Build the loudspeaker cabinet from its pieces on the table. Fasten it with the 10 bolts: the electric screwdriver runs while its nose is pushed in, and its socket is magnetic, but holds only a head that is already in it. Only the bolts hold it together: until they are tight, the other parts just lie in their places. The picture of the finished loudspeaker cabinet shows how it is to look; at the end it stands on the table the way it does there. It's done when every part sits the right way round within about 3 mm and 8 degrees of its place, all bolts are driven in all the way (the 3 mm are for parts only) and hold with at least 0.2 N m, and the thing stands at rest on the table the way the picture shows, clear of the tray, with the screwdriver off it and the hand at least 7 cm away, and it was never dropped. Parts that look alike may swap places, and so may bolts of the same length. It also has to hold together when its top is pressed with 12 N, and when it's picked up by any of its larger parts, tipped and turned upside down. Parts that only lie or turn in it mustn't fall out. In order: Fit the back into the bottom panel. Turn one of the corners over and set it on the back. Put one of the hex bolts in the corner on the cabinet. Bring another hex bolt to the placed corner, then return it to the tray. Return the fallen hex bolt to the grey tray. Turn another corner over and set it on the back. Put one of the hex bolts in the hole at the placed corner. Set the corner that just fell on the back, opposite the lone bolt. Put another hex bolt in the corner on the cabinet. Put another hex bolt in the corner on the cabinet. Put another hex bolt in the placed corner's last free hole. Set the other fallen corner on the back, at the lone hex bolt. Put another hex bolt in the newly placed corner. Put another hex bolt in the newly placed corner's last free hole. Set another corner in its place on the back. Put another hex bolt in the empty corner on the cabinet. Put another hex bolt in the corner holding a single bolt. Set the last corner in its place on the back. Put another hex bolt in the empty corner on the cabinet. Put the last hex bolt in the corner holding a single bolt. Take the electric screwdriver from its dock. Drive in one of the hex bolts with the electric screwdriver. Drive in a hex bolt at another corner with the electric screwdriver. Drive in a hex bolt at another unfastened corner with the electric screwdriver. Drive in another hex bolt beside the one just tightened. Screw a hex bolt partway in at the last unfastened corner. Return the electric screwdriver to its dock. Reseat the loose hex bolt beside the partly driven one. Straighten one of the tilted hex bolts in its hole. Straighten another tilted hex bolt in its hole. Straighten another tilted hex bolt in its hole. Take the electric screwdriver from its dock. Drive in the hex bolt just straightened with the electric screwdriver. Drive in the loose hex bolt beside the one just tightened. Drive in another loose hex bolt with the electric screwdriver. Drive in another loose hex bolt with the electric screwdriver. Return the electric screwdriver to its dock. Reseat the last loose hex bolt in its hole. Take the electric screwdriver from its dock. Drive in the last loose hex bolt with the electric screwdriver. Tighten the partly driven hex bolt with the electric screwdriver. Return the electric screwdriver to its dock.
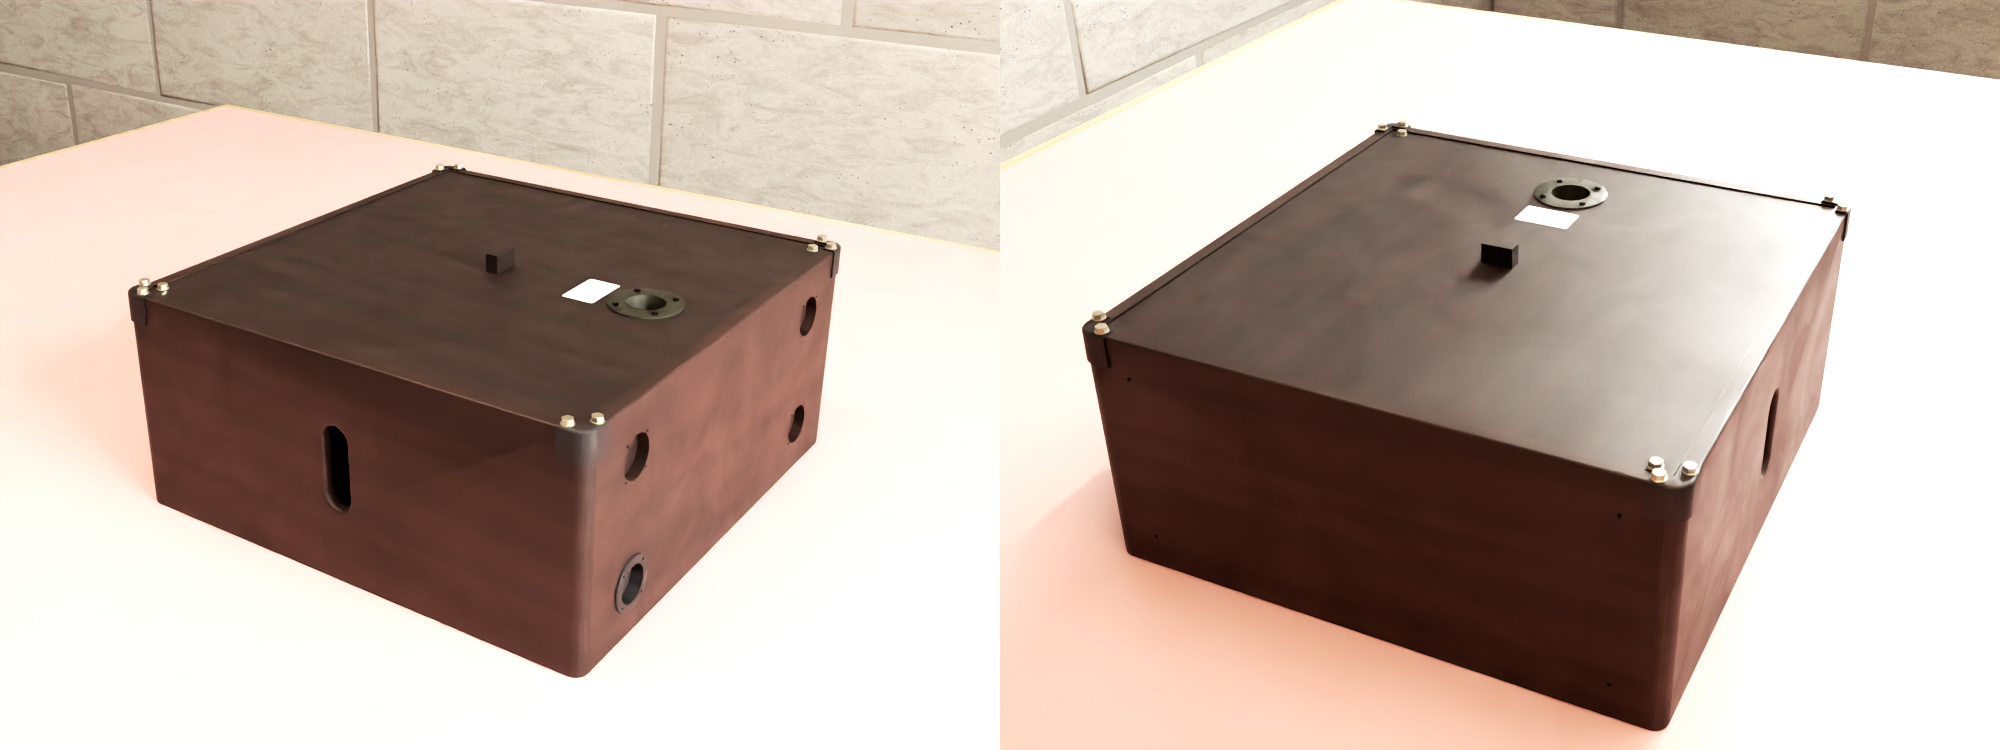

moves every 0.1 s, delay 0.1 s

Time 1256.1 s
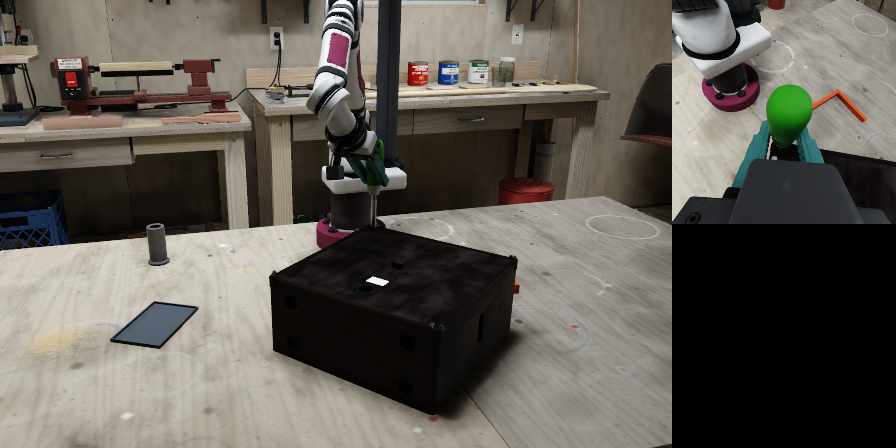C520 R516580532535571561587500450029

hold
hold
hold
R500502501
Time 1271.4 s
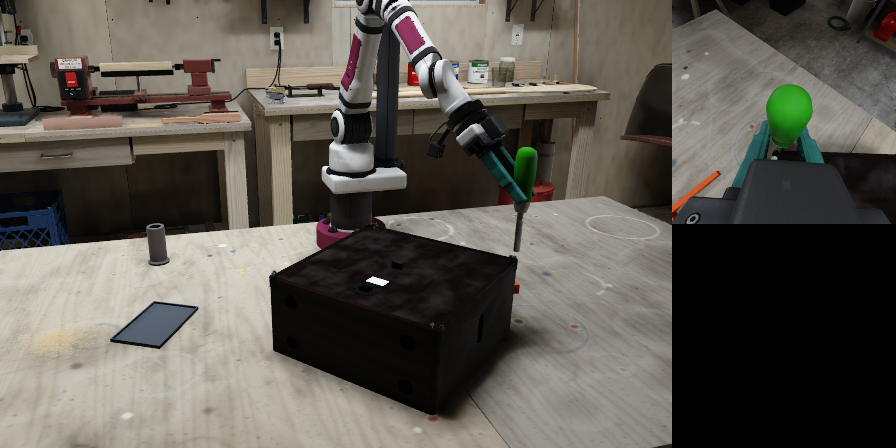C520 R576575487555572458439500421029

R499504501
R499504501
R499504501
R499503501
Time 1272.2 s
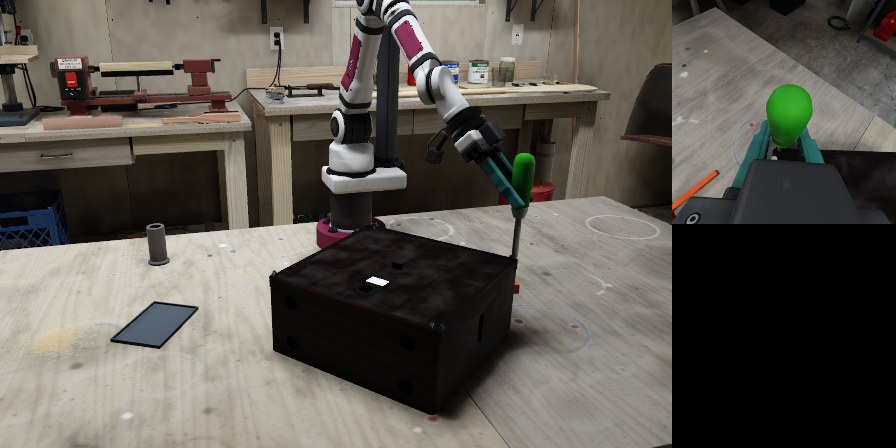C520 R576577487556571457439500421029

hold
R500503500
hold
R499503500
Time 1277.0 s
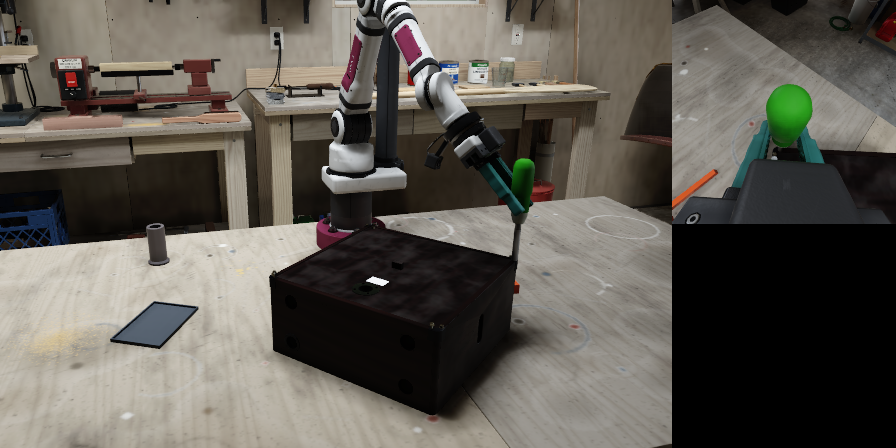C520 R576580487556571458440500420029

hold
hold
hold
hold
hold
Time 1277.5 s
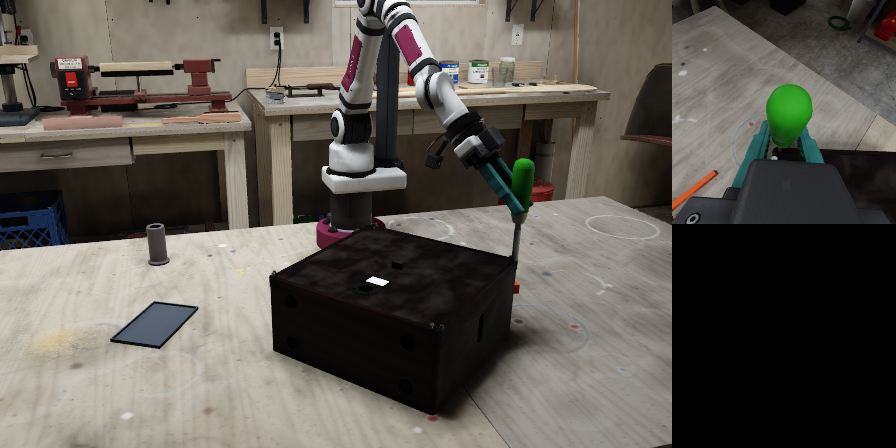C520 R576580487556571457439500421029

hold
hold
hold
hold
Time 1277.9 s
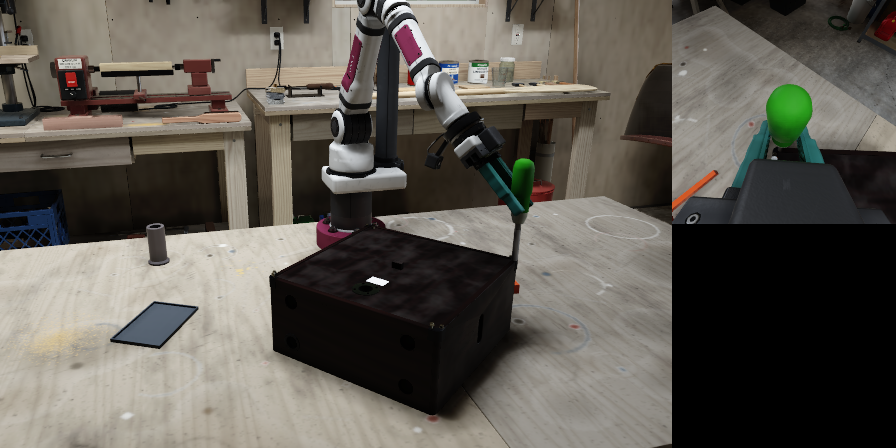C520 R576580487556571457439500421029

hold
hold
hold
hold
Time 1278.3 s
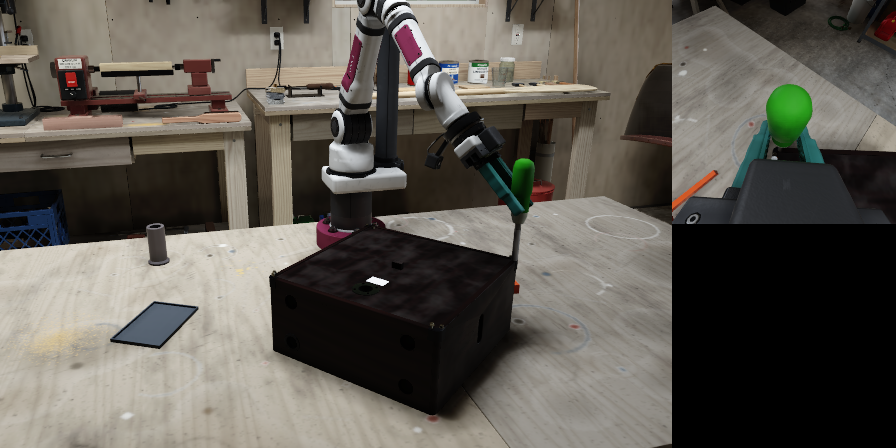C520 R576580487556571457439500421029

hold
hold
hold
hold
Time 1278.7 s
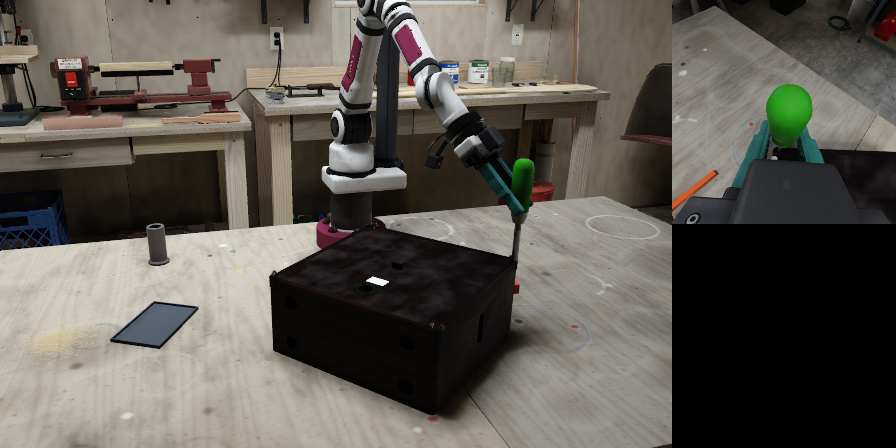C520 R576580487556571457439500421029

hold
hold
hold
hold
hold
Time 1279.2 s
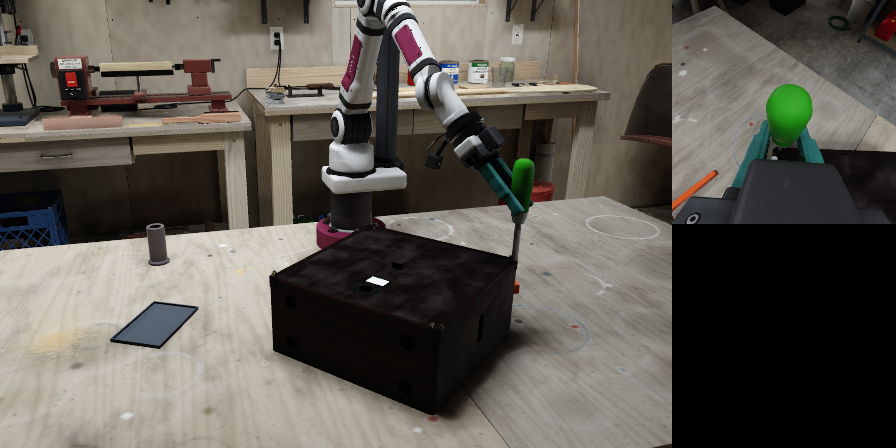C520 R576580487556571457439500421029

hold
hold
hold
hold
hold
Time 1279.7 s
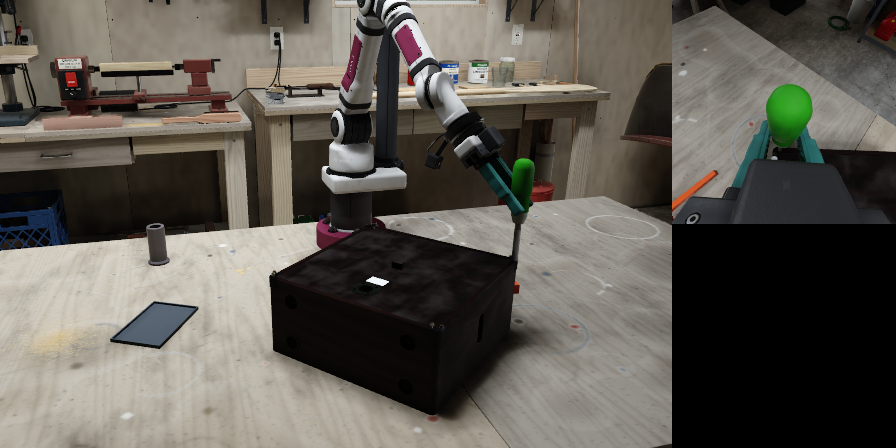C520 R576580487556571457439500421029

hold
hold
hold
hold
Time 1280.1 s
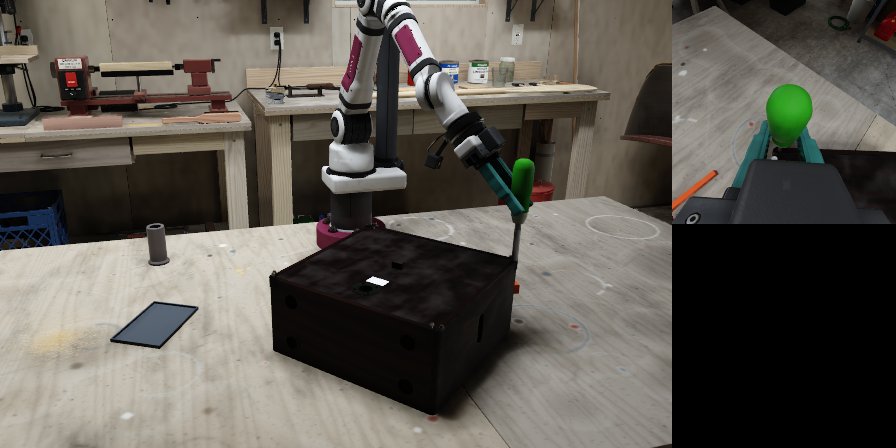C520 R576580487556571457439500421029

hold
hold
hold
hold
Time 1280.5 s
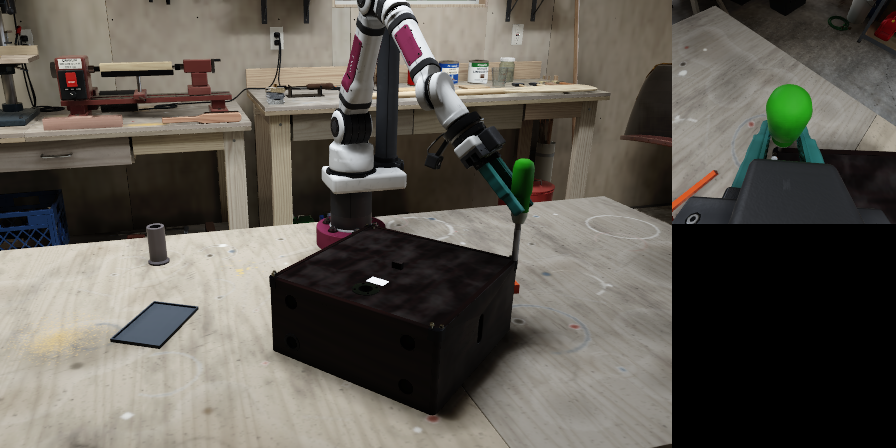C520 R576580487556571457439500421029

hold
hold
hold
hold
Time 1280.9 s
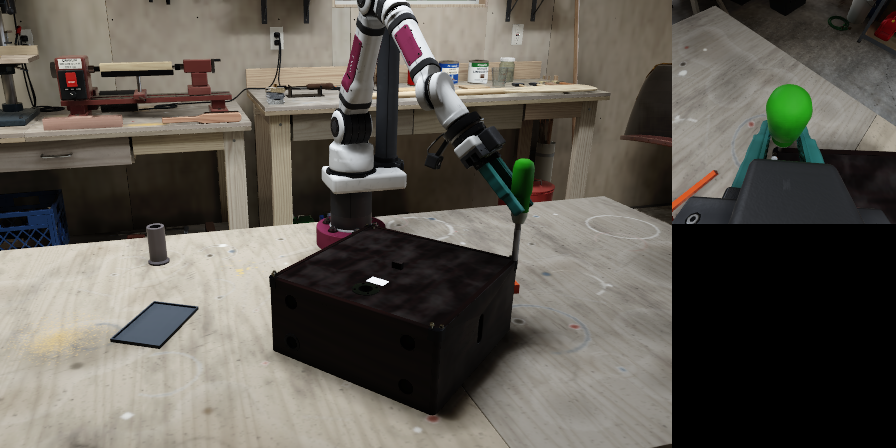C520 R576580487556571457439500421029

hold
hold
hold
hold
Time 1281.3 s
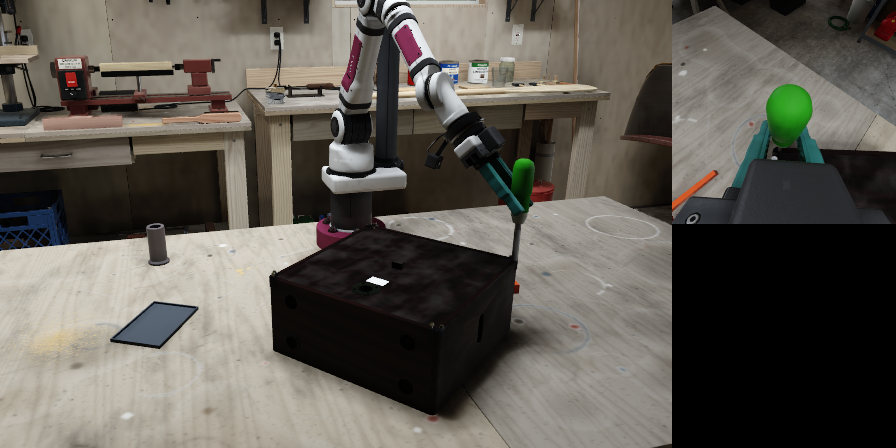C520 R576580487556571457439500421029

hold
hold
hold
hold
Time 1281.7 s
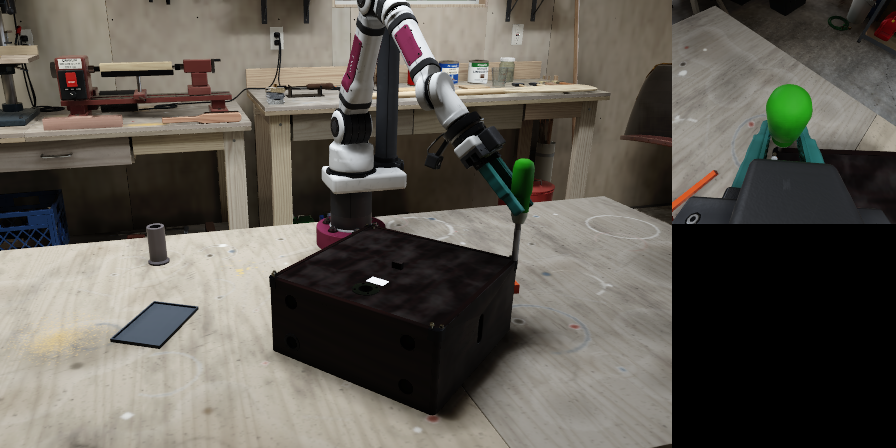C520 R576580487556571457439500421029

hold
hold
hold
hold
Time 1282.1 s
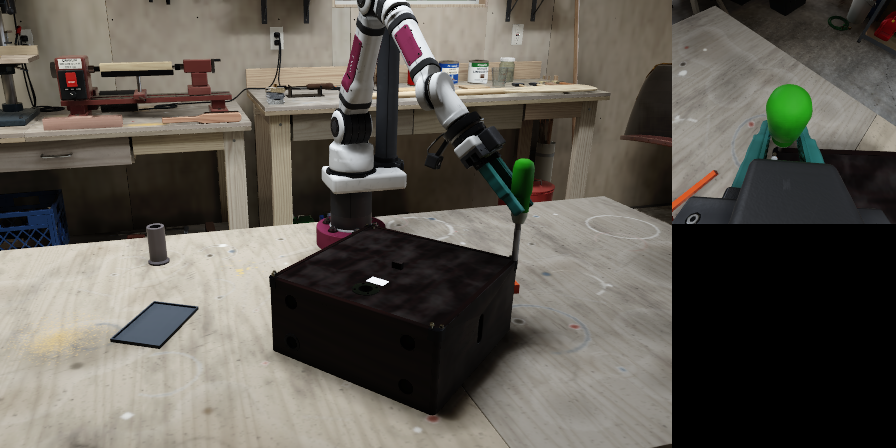C520 R576580487556571457439500421029

hold
hold
hold
hold
hold
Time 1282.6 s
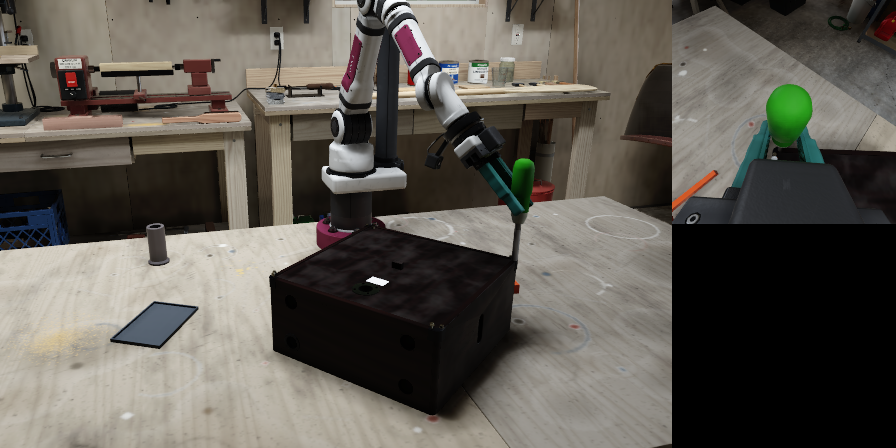C520 R576580487556571457439500421029

hold
hold
hold
hold
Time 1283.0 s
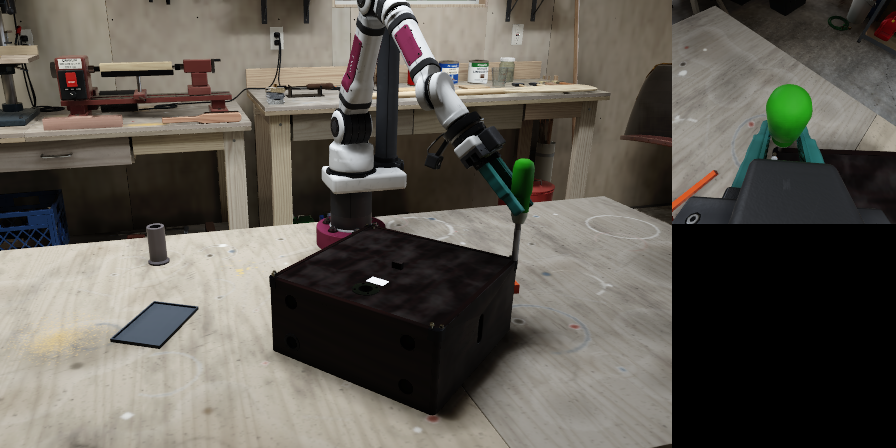C520 R576580487556571457439500421029

hold
hold
hold
R500501500
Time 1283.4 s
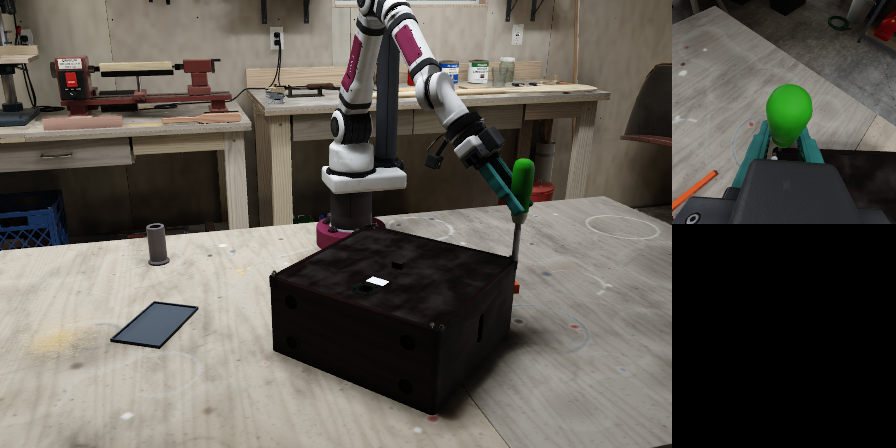C520 R576580487556571457439500421029

R500499500
R500497500
R500495500
R500490500
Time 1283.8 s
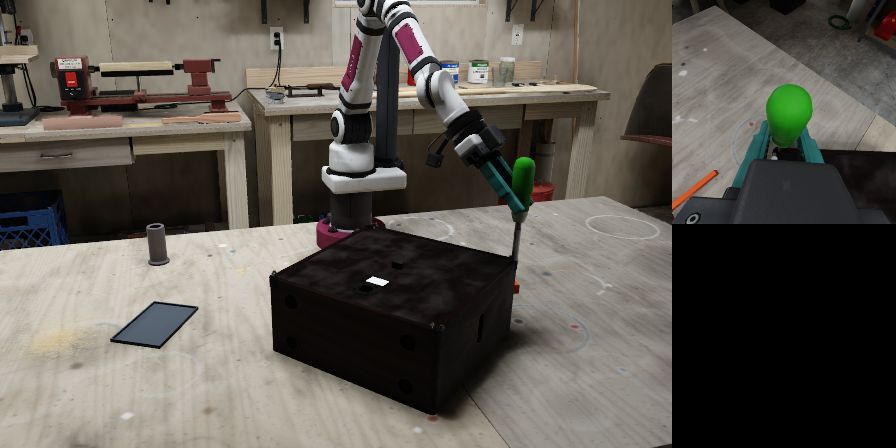C520 R576579487555572458439500421029

R499489498500501500500
R496490493500503500500
R492491487500506500500
R487491478500511500500
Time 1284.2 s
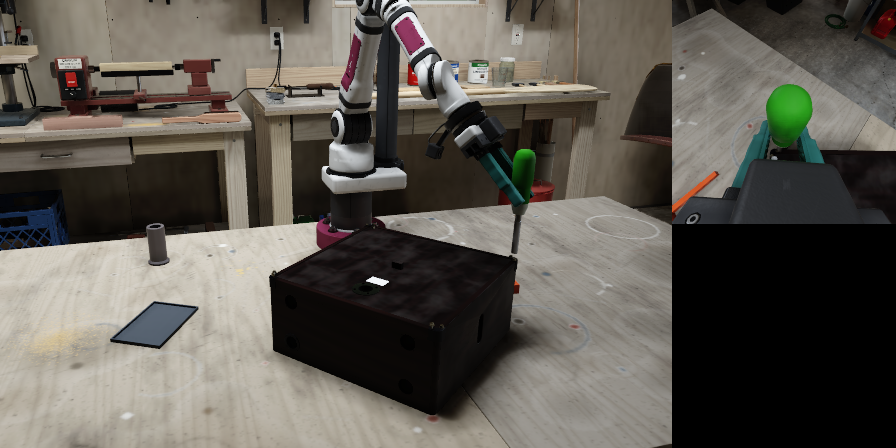C520 R575575485554572456437500423029

R482492471500514501500
R478493467500517501500
R475495464500518501500
R474496464500519500500
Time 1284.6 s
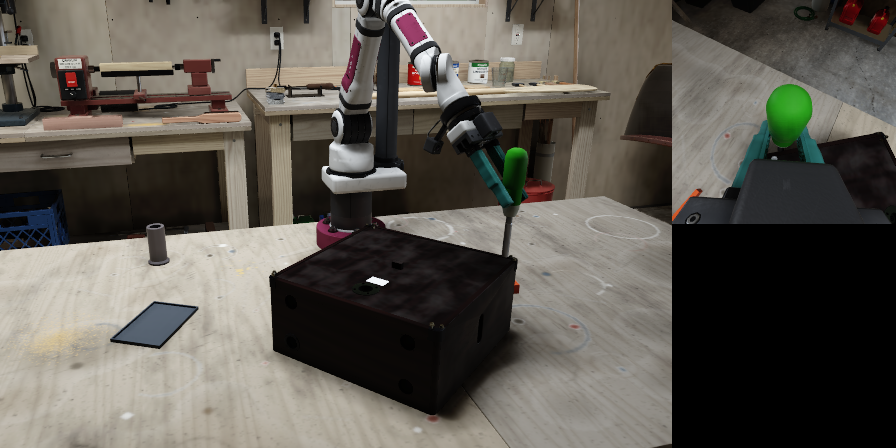C520 R566572472543573446421500438029

R474496464499519500500
R473497462499519501500
R472499461499519500500
R471501462499519500500
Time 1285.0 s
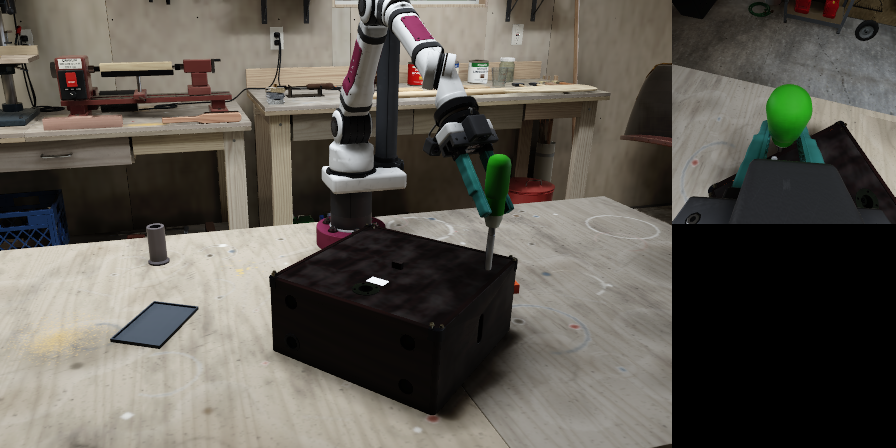C520 R555571456526573437408500462029

R470502463499519500500
R469502463498519500500
R469501464498518500500
R468501466498518501500
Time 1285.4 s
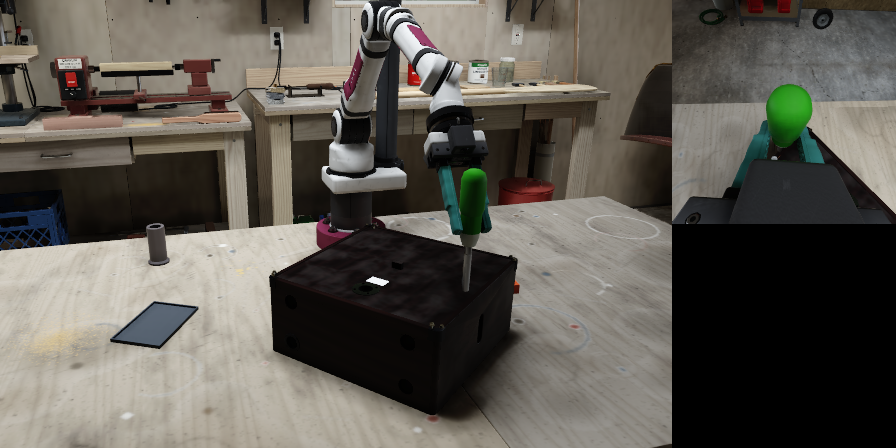C520 R542572440508573432401500488029

R470502470498516501500
R477503477497513500500
R485504486498509500500
R492503493
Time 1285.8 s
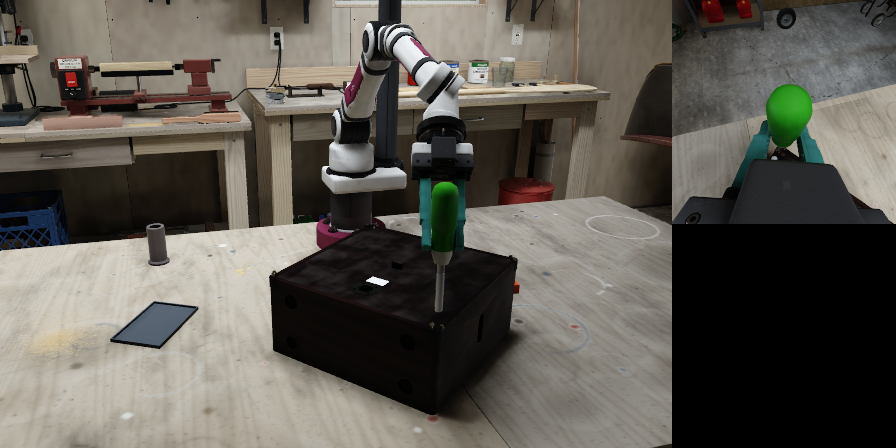C520 R531573428493572431400500510029

R498502498
R500501499500501500500
hold
hold
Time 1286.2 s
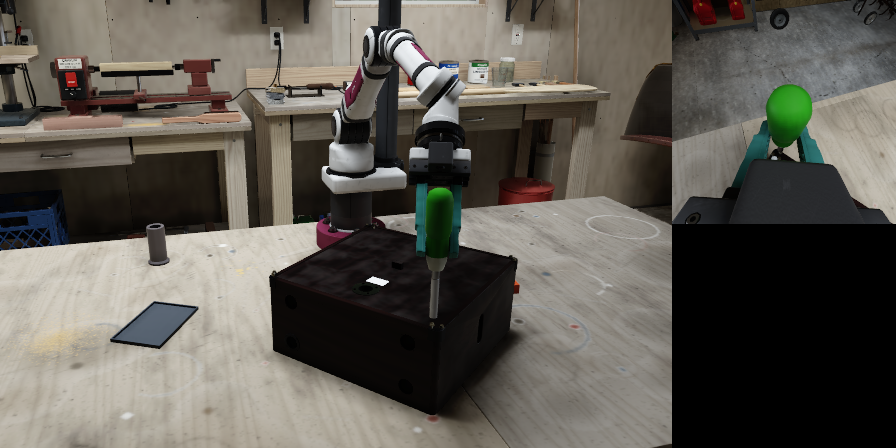C520 R530575427491572431401500513029

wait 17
R500501501
R500503502
R500503503
R500503503
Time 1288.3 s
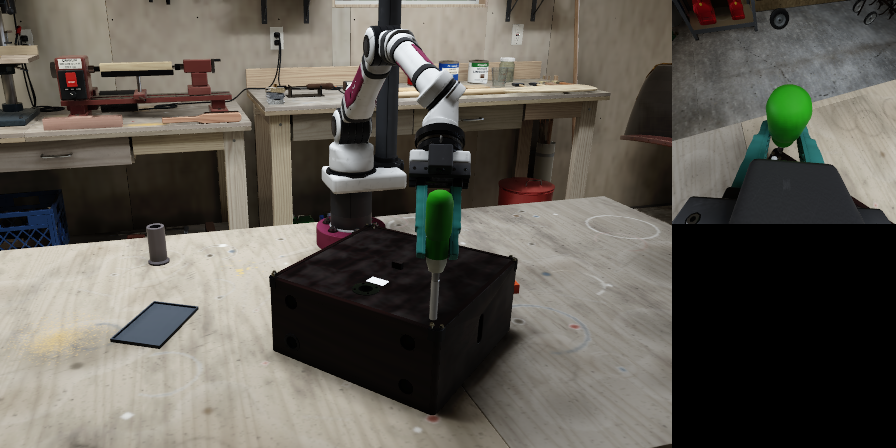C520 R530575428491571431401500513029

R500503502
R500503501
R500502500
R500502500
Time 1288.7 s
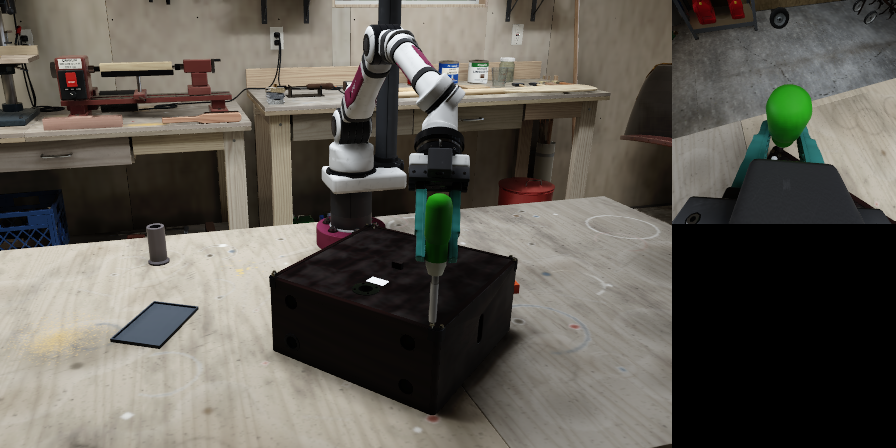C520 R530577428491572431401500513029

R500502500
R500502500
hold
R500503500
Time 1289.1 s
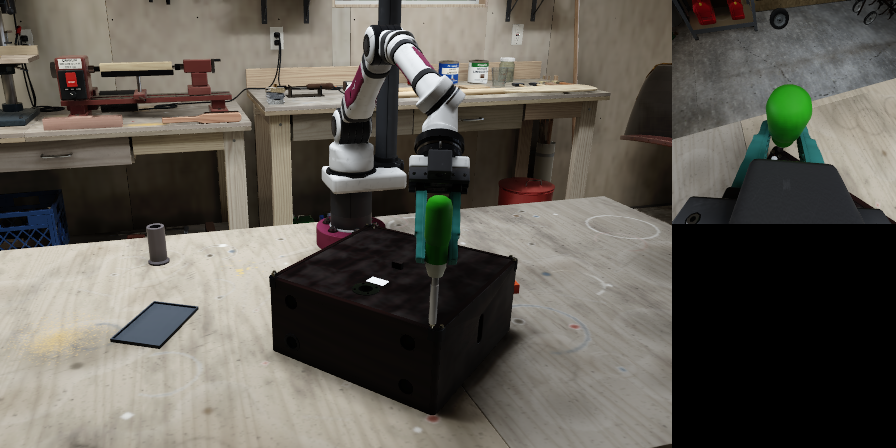C520 R530577428491571430401500513029

hold
R500504499
hold
R500504500
hold
